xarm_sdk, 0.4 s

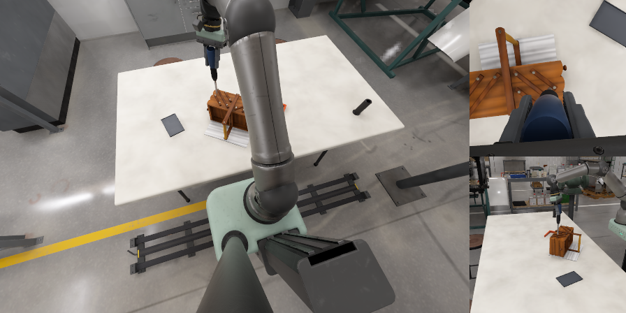R 630 51 352, -21 17 -96, 63 78 0, 34. Base. Camera -10 134 808, 39 -11 -91, -28 -96 0
arm.set_servo_cartesian([629.9, 50.5, 351.9, 180.0, -15.4, 141.3])
arm.set_gripper_position(264)
base.move(0.0, 0.0, 0.0)

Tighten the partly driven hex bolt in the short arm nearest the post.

arm.set_servo_cartesian([608.7, 15.5, 355.6, 180.0, -15.5, 141.2])
arm.set_gripper_position(188)
